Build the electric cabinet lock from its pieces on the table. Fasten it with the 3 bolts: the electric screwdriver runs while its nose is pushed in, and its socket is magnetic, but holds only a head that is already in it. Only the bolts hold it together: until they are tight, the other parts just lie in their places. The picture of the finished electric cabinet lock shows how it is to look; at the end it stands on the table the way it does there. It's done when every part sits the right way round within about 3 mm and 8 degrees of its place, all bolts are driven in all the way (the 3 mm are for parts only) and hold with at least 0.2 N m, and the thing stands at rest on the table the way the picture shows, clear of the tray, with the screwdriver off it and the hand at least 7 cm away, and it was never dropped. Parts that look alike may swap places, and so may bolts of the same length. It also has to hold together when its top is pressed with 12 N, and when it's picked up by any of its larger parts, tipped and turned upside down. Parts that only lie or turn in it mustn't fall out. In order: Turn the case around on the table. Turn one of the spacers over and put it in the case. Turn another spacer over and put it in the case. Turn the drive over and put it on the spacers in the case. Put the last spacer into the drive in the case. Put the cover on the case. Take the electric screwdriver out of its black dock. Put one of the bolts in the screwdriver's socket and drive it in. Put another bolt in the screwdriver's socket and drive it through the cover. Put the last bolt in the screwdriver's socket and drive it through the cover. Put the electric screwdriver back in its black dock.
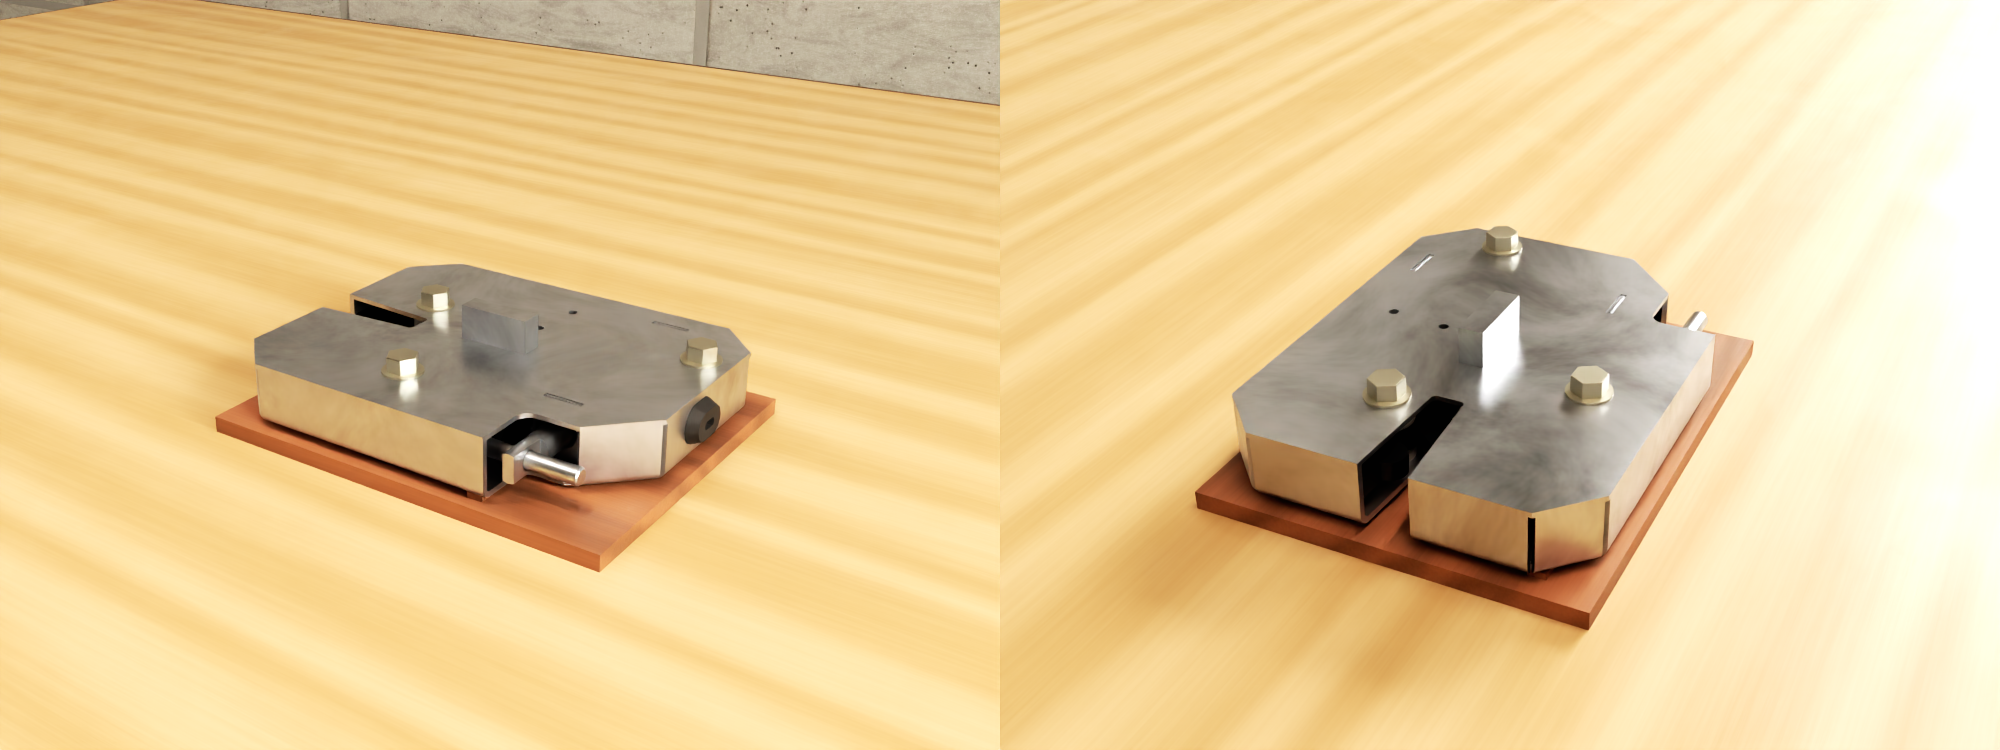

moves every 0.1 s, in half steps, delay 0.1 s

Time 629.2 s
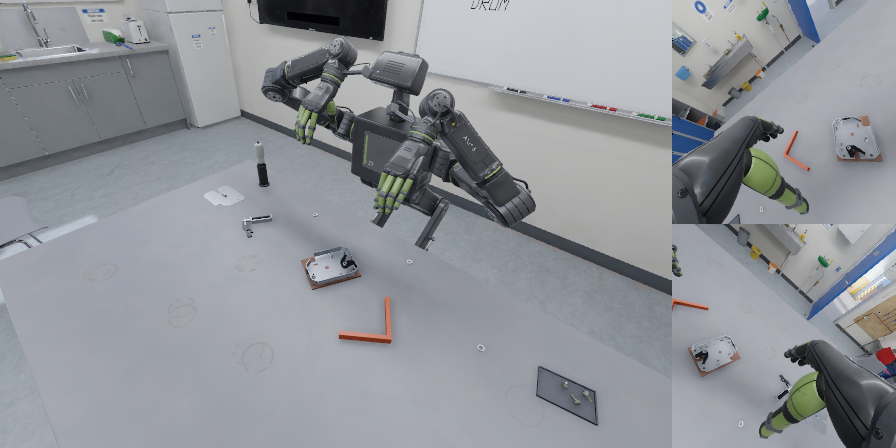C539 R491591467500600501434501425096t515488623i521606624m504606625r487607622l472604602e452574528 L538605410500600501566500575096t515512623i521394624m504394625r487393622l472396602e607606404

R500498504 L500498502
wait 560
R500500502
hold
Re496494500 Le506494501
L500500504
Re490484499 Le512490499
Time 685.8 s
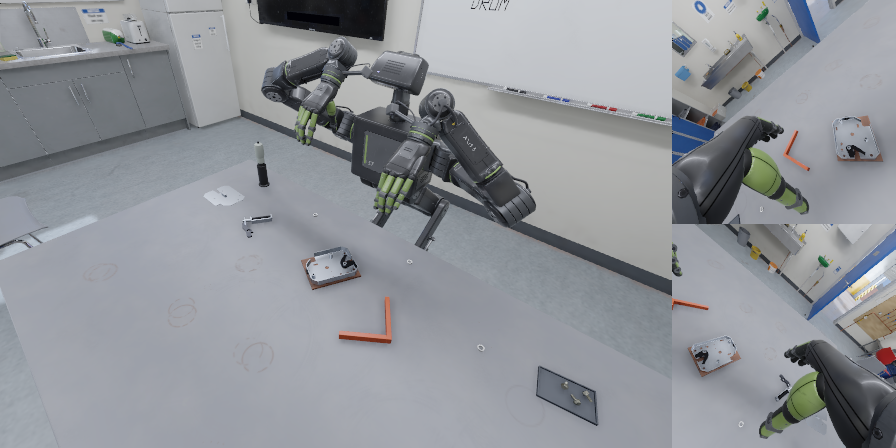C539 R491591467500600501434501425096t515488623i521606624m504606625r487607622l472604602e451573528 L538605410500600501566500575096t515512623i521394624m504394625r487393622l472396602e607605404

Re488482499 Le514486499
Re488478499 Le516482500
Re488480499 Le518484502
Re490480499 Le518482502
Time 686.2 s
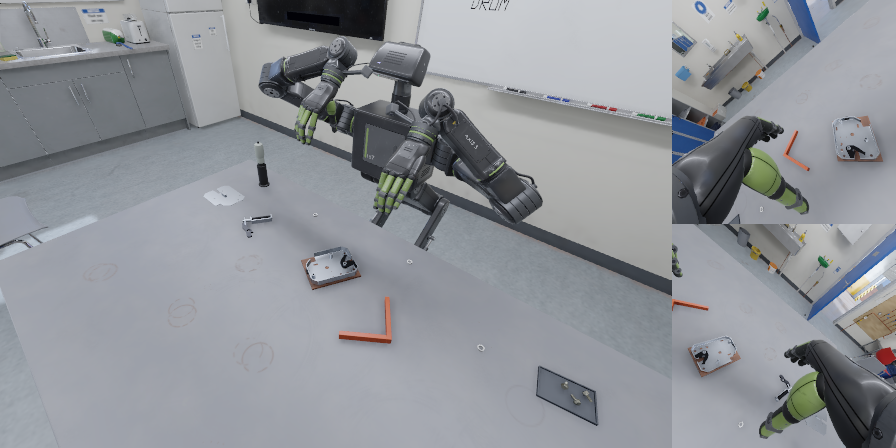C539 R491591467500600501434500425096t515488623i521606624m504606625r487607622l472604602e449569528 L538606410500600500566500575096t515512623i521394624m504394625r487393622l472396602e610603404

Re490478499 Le518480502
Re490478499 Le518480502
Re490476497 Le520478504
Re490478497 Le518478504
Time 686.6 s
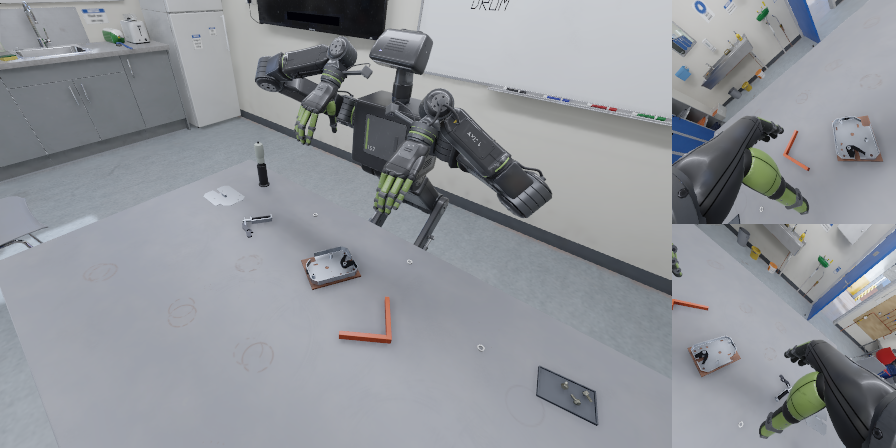C539 R491591467500600501434500425096t515488623i521606624m504606625r487607622l472604602e447565528 L538606410500600500566500575096t515512623i521394624m504394625r487393622l472396602e613598405

Re490478497 Le518478504
Re492480497 Le516480504
Le514482503
Re494486497 L502496502
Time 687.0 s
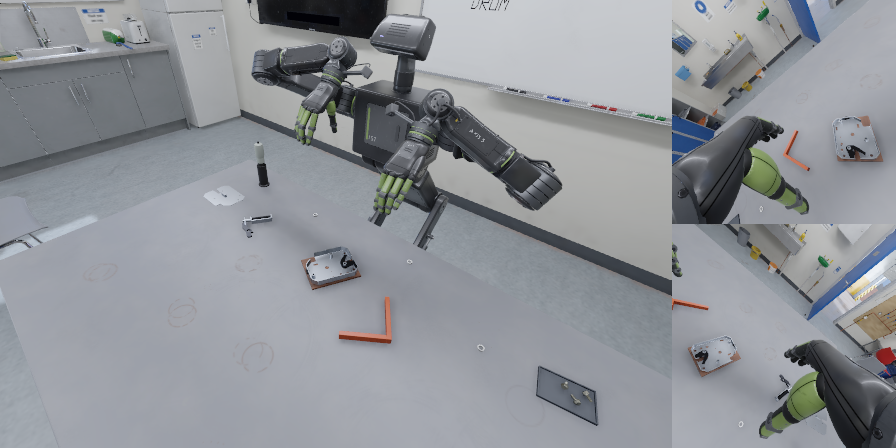C539 R491591467500600501434500425096t515488623i521606624m504606625r487607622l472604602e445560527 L538606410500600501566500575096t515512623i521394624m504394625r487393622l472396602e617593406

R502496504
hold
Re498494500 L500498504
hold
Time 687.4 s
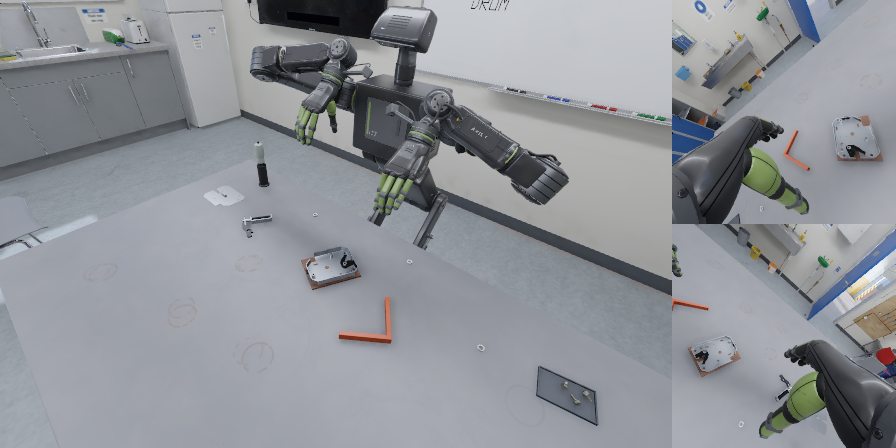C539 R491592467500600501434501425096t515488623i521606624m504606625r487607622l472604602e444558527 L538606410500600501566500575096t515512623i521394624m504394625r487393622l472396602e619591406

hold
hold
hold
hold
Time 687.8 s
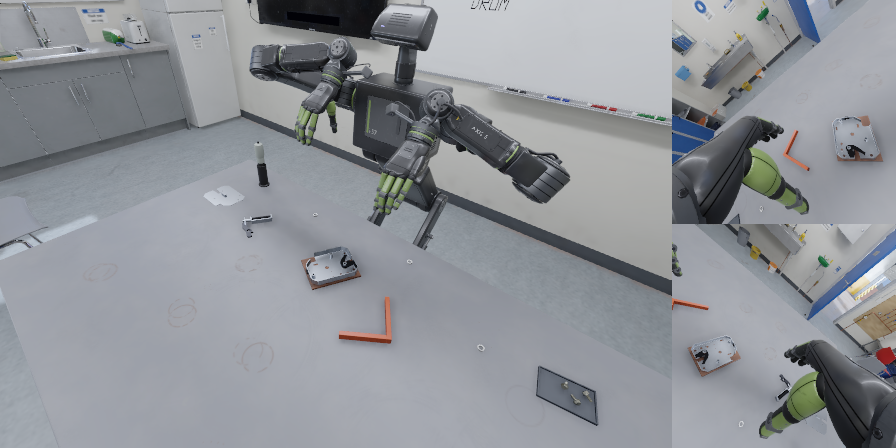C539 R491591467500600501434501425096t515488623i521606624m504606625r487607622l472604602e444557526 L538606410500600501566500575096t515512623i521394624m504394625r487393622l472396602e620590407

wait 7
Li500499500
Lt500505498i500494497m500497498r500499500
Lt499512494i500487493m500490494r500494497l500497498
Lt499518489i500481488m500486491r500490494l500493495
Lt502520486i500481487m500480486r500481487l498485488
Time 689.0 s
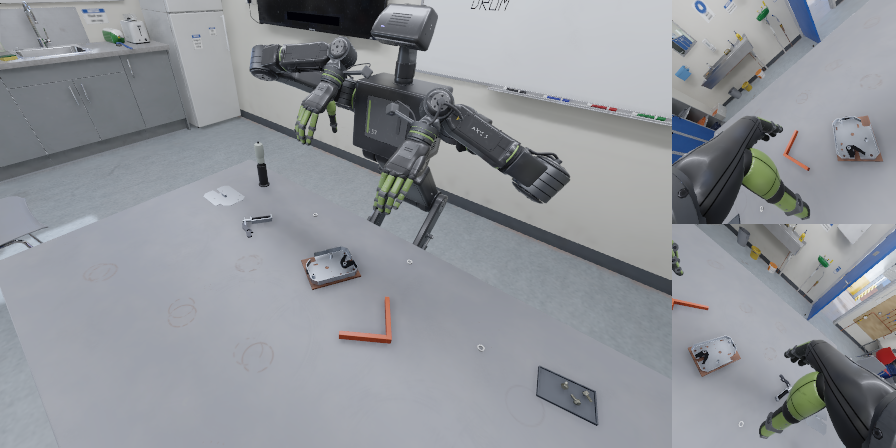C539 R491591467500600501434501425096t515488623i521606624m504606625r487607622l472604602e444557527 L538605410500600501566500575096t515520620i521388622m504388622r487390620l472395602e620589407

Lt499512490i500486488r500486489l498484486
Lt500506494i500492492m500491492
Lt500502497m500496497r500493494
Ll499496495
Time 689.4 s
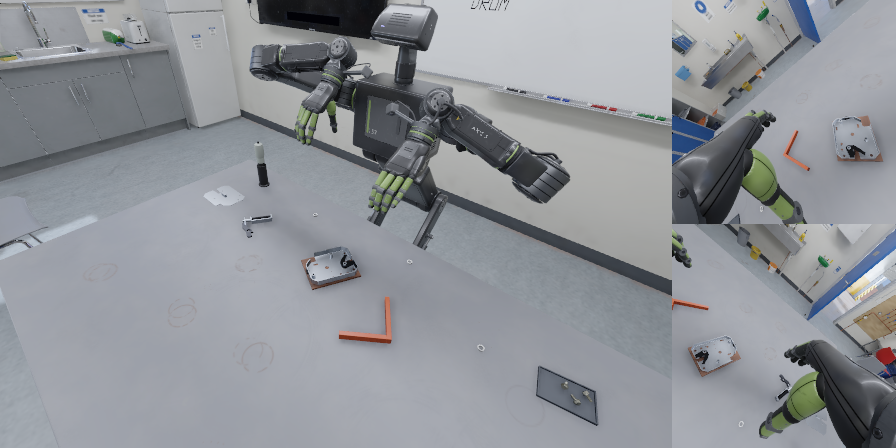C539 R491591467500600501434501425096t515488623i521606624m504606625r487607622l472604602e444557527 L538605410500600501566500575096t515535608i521371608m504371609r487374608l470378588e620589407

hold
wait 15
Lt499497504i500506505m500506505r500505505l502505505
L494506503500508500500t499495505r500506505
L487516505500518500500i500506505m500506505r500506505
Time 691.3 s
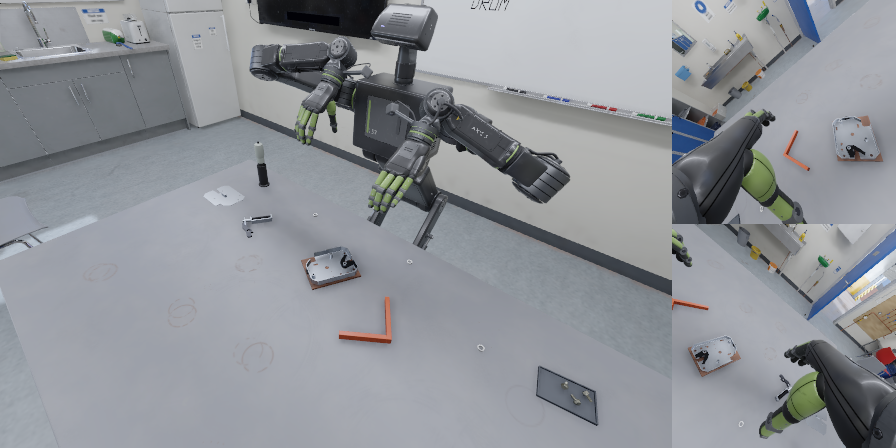C539 R491591467500600501434501425096t515488623i521606624m504606625r487607622l472604602e444557527 L538605410500600501566500575096t515536607i521371608m504370609r487370605l470377586e620589407

R500498502 L481526506500528500500t500496503i500504503m500504503r500504503
L477530508498534502500t500497502
L475534509498536500500m500501500
L475536511500536500500t500494503i500505502m500503501
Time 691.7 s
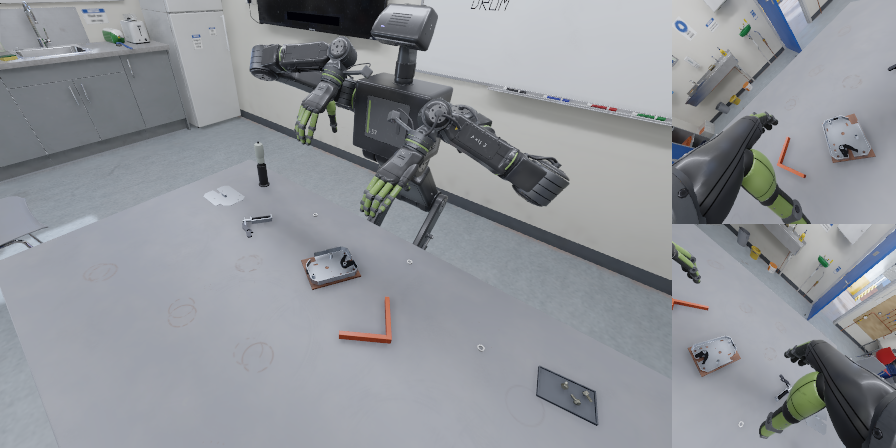C539 R491591467500600501434501425096t515488623i521606624m504606625r487607622l472604602e444557526 L534611411500600500579500561096t515530612i521378613m504377615r487376611l472384593e621593407

L475536511500538500500t501487506i500509504m500505501
L477534510500536502500t501487507i500508504m500505502
L477532510500536502500t500504498i500496499m500498500
L475532509500536502500i500493497m500496499
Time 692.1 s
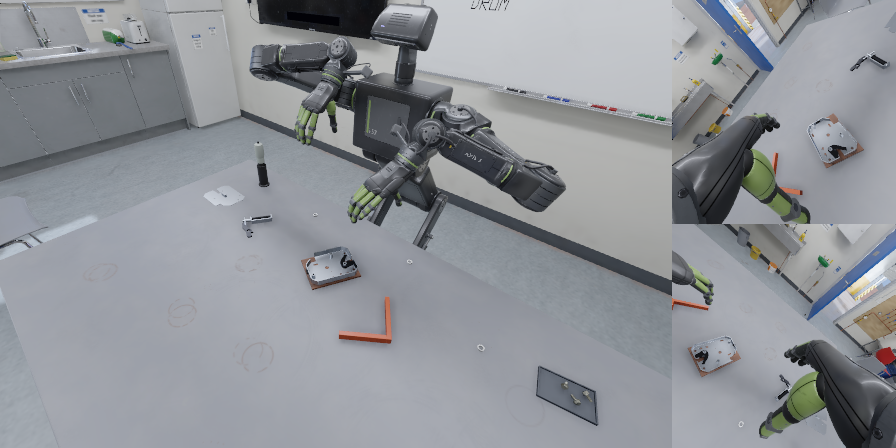C539 R491591467500600501434501425096t515488623i521606624m504606625r487607622l472604602e444557526 L528619412500600500593500537096t515519618i521386617m504382616r487377611l472384593e621597408

L473532509500536500500
L475532507500536500500
L475532507500538500500
L477532506500536502500
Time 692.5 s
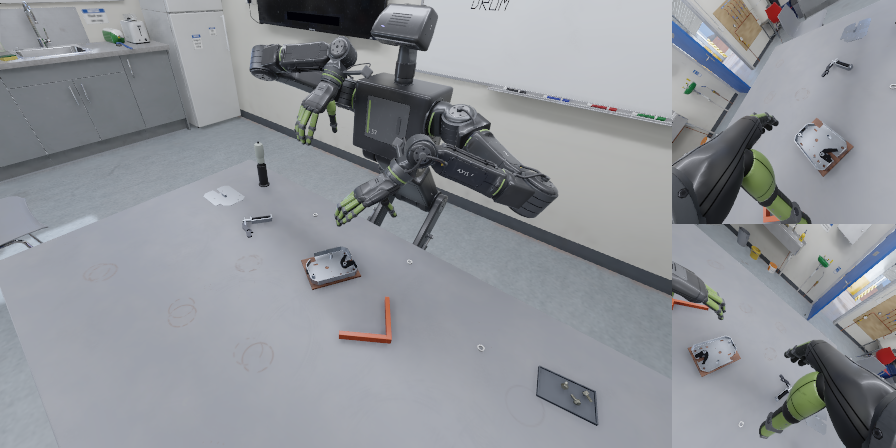C539 R491591467500600501434501425096t515488623i521606624m504606625r487607622l472604602e444557526 L523627413500600500600500510096t515528614i521379614m504378615r487377611l472384593e618601407

L477532508500536502500
L477534510500536500500
L475534509498536500500
L475532507498536500500
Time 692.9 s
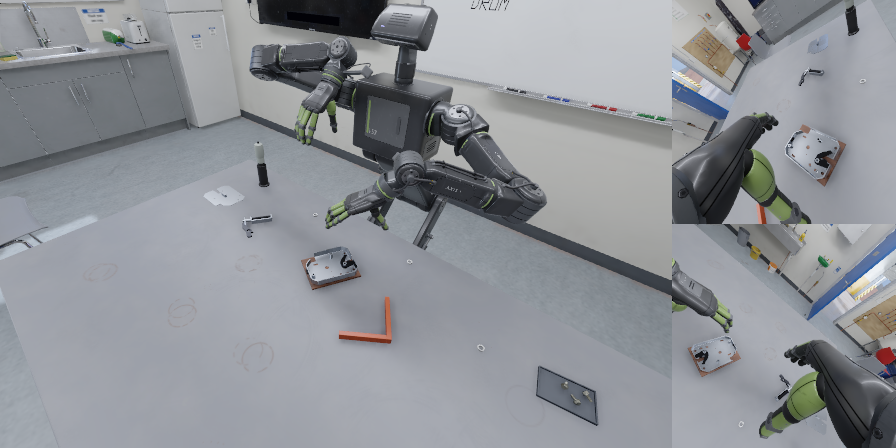C539 R491591467500600501434501425096t515488623i521606624m504606625r487607622l472604602e444557526 L517634415499600501598501482096t515528614i521379614m504378615r487377611l472384593e613606407

L475532507500538500500
L475532507500536502500
L473534507500536502500
L473534505500536500500
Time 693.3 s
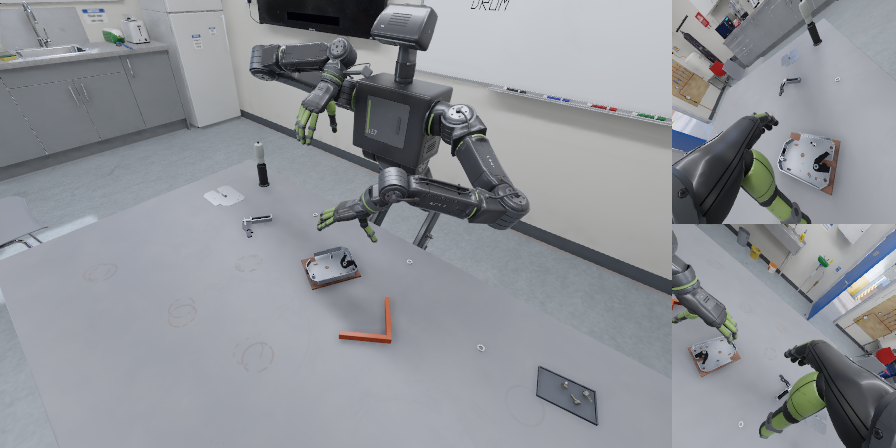C539 R491591467500600501434501425096t515488623i521606624m504606625r487607622l472604602e444557526 L511642416499600501589501455096t515528614i521379614m504378615r487377611l472383593e605610407

L475532505498536500500
L475532507498538500500
L477536508500538500500
L477538508500536500500
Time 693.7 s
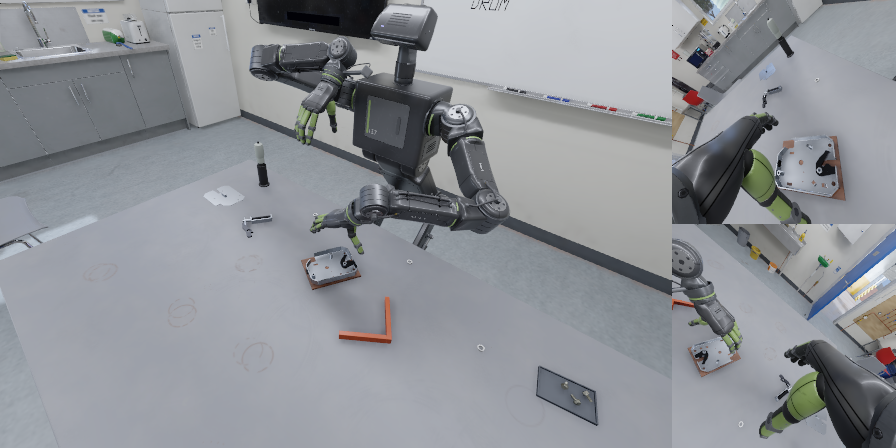C539 R491591467500600501434501425096t515488623i521606624m504606625r487607622l472604602e444557526 L506650417499600501573501432096t515528614i521379614m504378615r487377611l472383593e594614407

L481538506500536502500
L485538507498536502500e455504509
L489536505498534500500
L492534503500532500500
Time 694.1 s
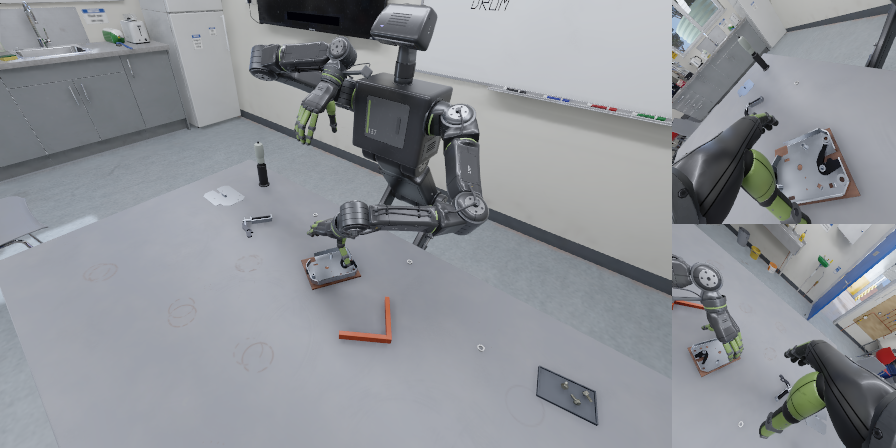C539 R491591467500600501434501425096t515488623i521606624m504606625r487607622l472604602e444556526 L501659418499600501552502414096t515528614i521379614m504378615r487377611l472383593e584617409

L496536504500524500500
L497532506498512500500
L502518504498504500500
L502506502
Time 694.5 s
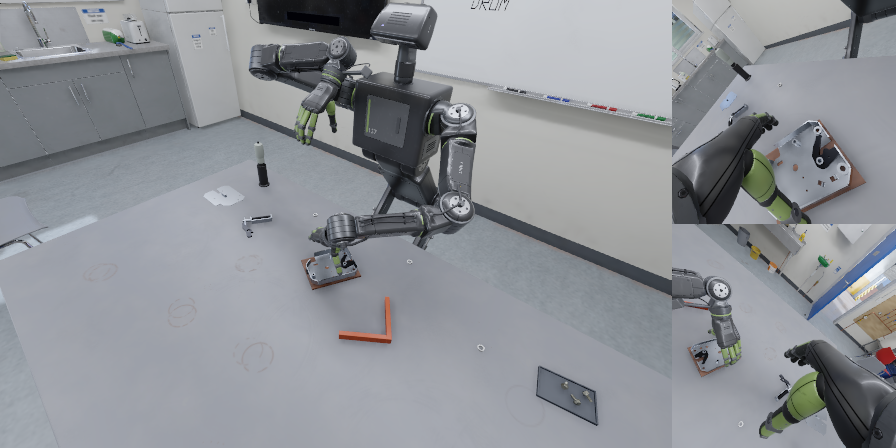C539 R491591467500600501434501425096t515488623i521606624m504606625r487607622l472604602e444556526 L500667418499600501536502407096t515528614i521379614m504378615r487377611l472383593e577619412

hold
hold
hold
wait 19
L502504500
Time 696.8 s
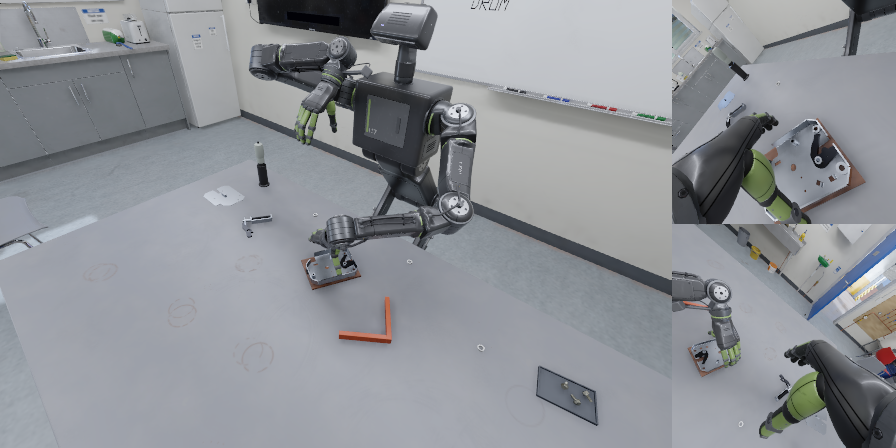C539 R491591467500600501434501425096t515488623i521606624m504606625r487607622l472604602e444556526 L500668418499600501536501407096t515528614i521379614m504378615r487377611l472383593e577619412

L502514498498502500500
L500520500
L500518502
L500518502
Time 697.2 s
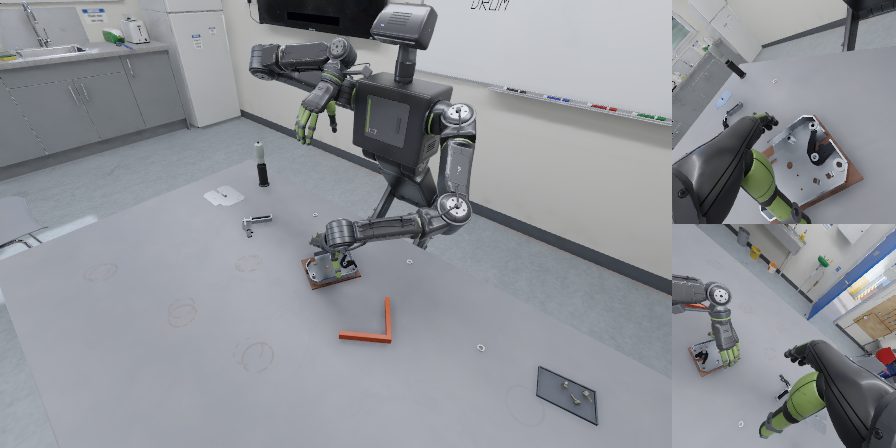C539 R491591467500600501434501425096t515488623i521606624m504606625r487607622l472604602e444556526 L500671418499600500535501406096t515528614i521379614m504378615r487377611l472383593e577620412

L500516500
L500516500
L498514502
L500510504
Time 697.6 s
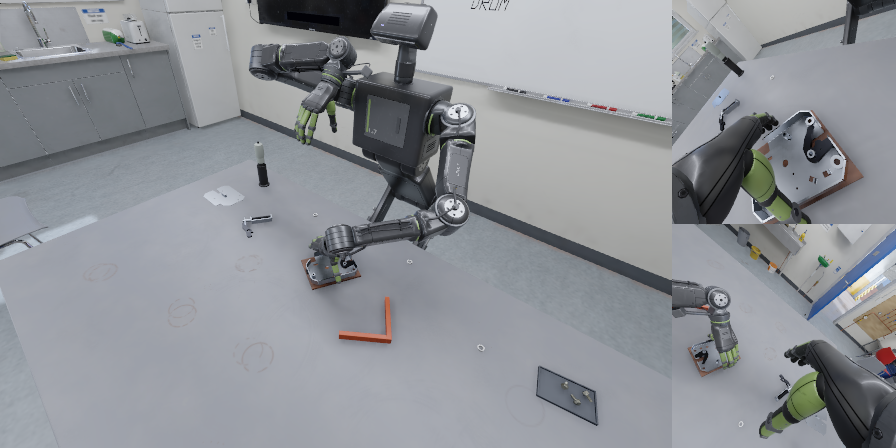C539 R491591467500600501434501425096t515488623i521606624m504606625r487607622l472604602e444556526 L499676418499600500535500406096t515528614i521379614m504378615r487377611l472383593e576621413

hold
hold
Lt500499501i500502502m500502502r500503502l500503503
Lt500491506i500512508m500512508r500513508l500512509
Lt500488507i500512508m500512508
